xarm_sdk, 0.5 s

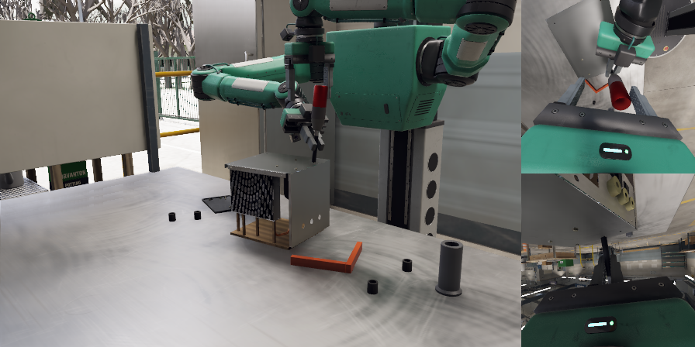R 497 112 232, 38 78 -49, -92 38 -9, 10. L 504 97 353, -1 -1 -100, -94 33 0, 86. Camera 1343 865 438, -64 -73 -24, -75 67 -3
right.set_servo_cartesian([496.8, 112.1, 232.2, -169.5, 59.8, -103.5])
right.set_gripper_position(76)
left.set_servo_cartesian([504.3, 96.5, 352.8, 179.8, -0.4, -109.4])
left.set_gripper_position(665)

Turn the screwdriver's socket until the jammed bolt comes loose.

right.set_servo_cartesian([494.5, 111.2, 231.7, -169.1, 59.8, -81.5])
right.set_gripper_position(0)
left.set_servo_cartesian([504.7, 96.9, 352.7, 179.8, -0.4, -109.4])
